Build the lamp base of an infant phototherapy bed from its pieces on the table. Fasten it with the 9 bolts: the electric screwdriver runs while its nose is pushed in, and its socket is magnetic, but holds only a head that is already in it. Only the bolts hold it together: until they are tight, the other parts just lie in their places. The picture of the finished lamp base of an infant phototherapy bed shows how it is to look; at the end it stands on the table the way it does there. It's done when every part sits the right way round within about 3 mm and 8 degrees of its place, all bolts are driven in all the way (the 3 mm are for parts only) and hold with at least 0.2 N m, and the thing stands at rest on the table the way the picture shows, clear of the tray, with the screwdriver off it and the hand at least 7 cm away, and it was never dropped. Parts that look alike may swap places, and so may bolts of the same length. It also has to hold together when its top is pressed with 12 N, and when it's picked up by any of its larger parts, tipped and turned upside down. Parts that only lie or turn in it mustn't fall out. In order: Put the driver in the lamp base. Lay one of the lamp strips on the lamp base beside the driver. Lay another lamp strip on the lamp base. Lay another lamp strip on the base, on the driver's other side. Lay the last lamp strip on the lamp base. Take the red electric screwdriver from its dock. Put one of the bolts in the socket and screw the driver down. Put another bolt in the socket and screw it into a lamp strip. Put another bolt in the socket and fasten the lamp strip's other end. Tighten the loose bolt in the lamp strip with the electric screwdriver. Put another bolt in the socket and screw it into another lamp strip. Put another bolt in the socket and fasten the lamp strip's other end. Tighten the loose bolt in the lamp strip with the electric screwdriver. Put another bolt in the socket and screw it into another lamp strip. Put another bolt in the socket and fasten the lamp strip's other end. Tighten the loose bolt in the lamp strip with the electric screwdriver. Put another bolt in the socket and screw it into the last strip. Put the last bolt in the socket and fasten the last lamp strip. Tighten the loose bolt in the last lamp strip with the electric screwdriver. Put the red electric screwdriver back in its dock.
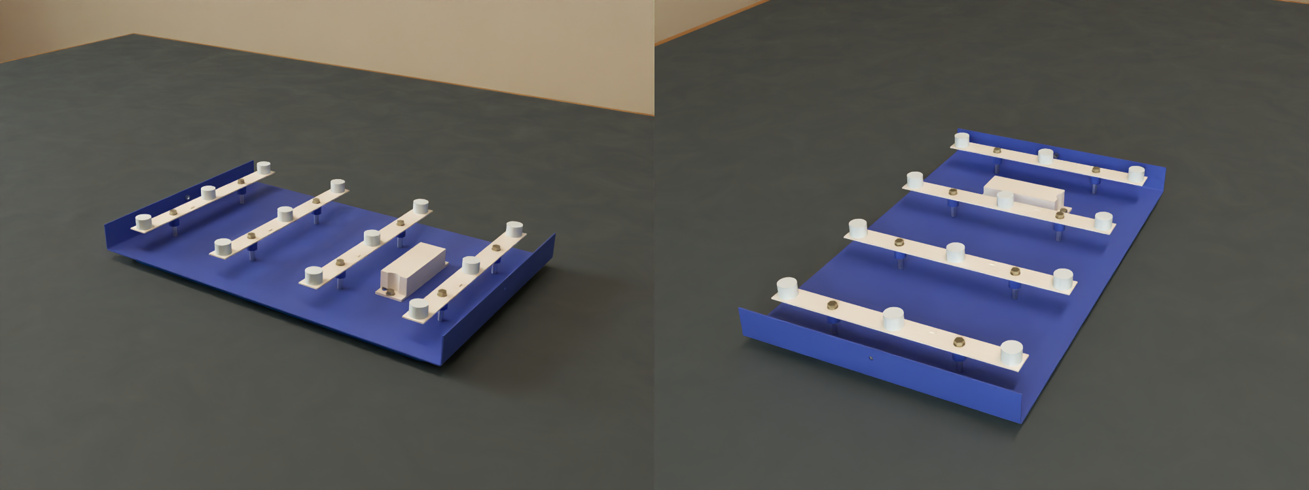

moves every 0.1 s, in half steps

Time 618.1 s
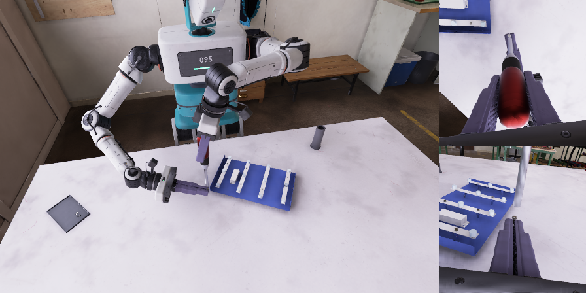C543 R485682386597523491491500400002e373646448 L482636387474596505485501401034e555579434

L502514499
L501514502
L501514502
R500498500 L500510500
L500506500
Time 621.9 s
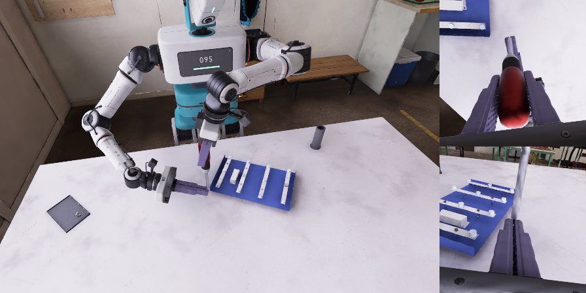C543 R485682386597523491491500400002e373646448 L482641387474596505485501401034e556581433

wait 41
R500500500500500500514
R500500500500500500510
hold
hold
hold
hold
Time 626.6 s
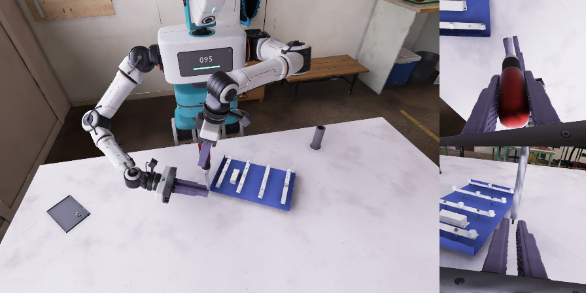C543 R485682386597523491491500400012e373646448 L483641387474596505485501401034e556582433

R498500501
R493500501
R486500502 L500494500
R467504502502500506504 L501492502
R448506501505502512500 L503490503
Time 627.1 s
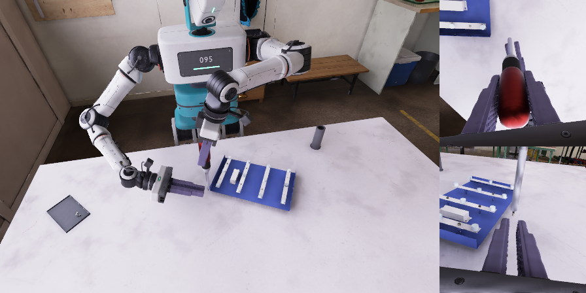C543 R479682386596526491490501400012e371645449 L483640387474596505485501401034e556581433

R426508498509504519500 L515490508500504500500
R412510497513504524500 L526494515500506500500
R407510496515504527500 L541500523500508500500
R405510498516506531500 L552502529500512500500
R403508495515506532500 L556504531501514502500
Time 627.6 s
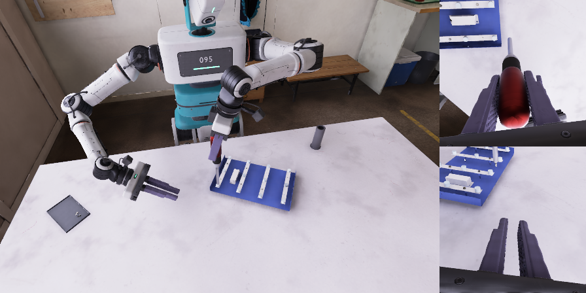C543 R454685385586551491483510402016e359629452 L493640393474596506477500403034e566581436

R401506493516506531500 L557506532502512499500
R401506493516508531503 L557506532502512499500
R401506493514508531500e484454506 L557504532502514499500
R400510495512508532500 L557502532502514499500
R398510493512510532496 L558504529500512500500
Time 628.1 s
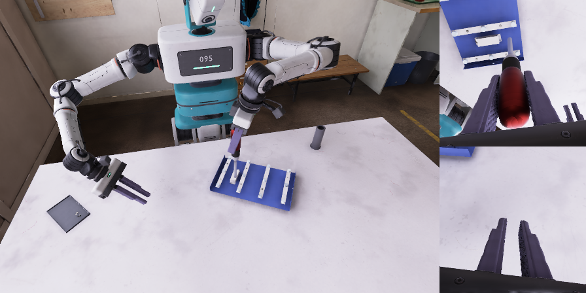C543 R429687383568573492473516405019e353616454 L507642401475596509466501406034e581582443

R398510496512512532500 L558504529500512500500
R397508494512512532500 L558504529502514499500
R395508496512510532500 L557504532502514499500
R394510497512510532500 L556506534502512499500
R395508496510512533500 L556506531501512502500
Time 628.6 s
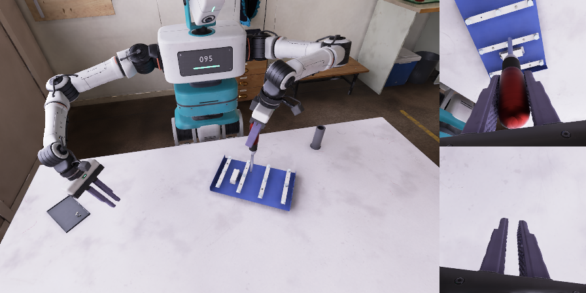C543 R396689381540592496456515411015e352612455 L525644410477596513454501411034e594585452

R395504496508514533500 L558504529501514502500
R394504497505514533500 L558504529502514499500
R394504497505512533500 L553504528502512499500
R400508497506512532500 L544508523500510500500e526502533
R410512497507512529500 L534516518500506500500
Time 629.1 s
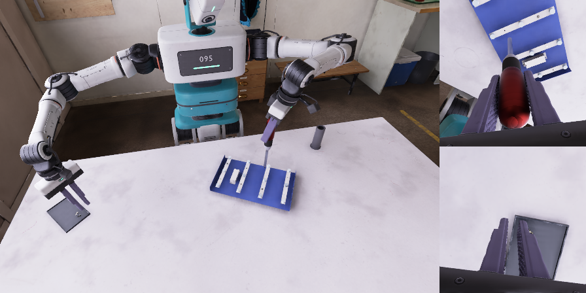C543 R367691380510599498442505419015e352610455 L539646418478596515444500417034e603588463

R431518497506510522500 L518522511500504500500
R452520497503506516500 L505522506
R475520495501502510500 L501516502
R490516498 L500510500
R500510500 L500504500
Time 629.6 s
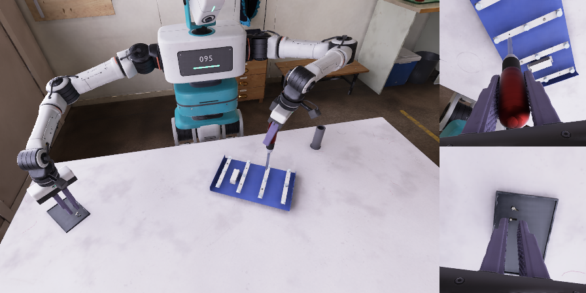C543 R358695379500600500438500421015e353612452 L541651419478596516443500418034e605590465

hold
hold
R500500500
hold
hold
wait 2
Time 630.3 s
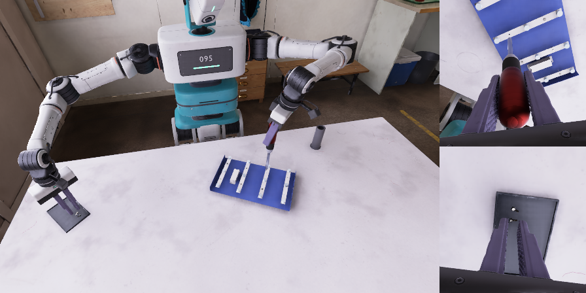C543 R358696379500600500438500421015e353612452 L540651419478596516443501418034e605590465

hold
hold
hold
hold
hold
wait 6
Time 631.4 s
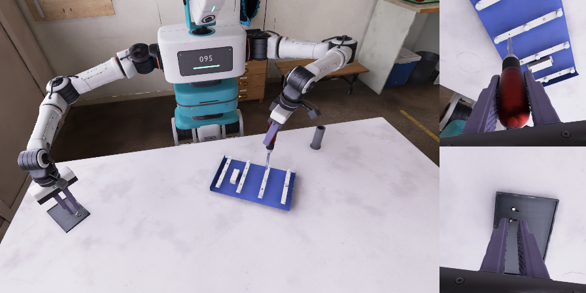C543 R358696379500600500438500421015e353612452 L540651419478596516443500418034e605590465

hold
hold
hold
hold
hold
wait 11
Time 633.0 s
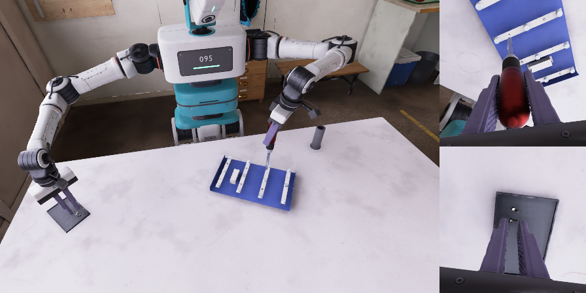C543 R358696379500600500438500421015e353612452 L540651419478596516443500418034e605590465

hold
hold
hold
hold
hold
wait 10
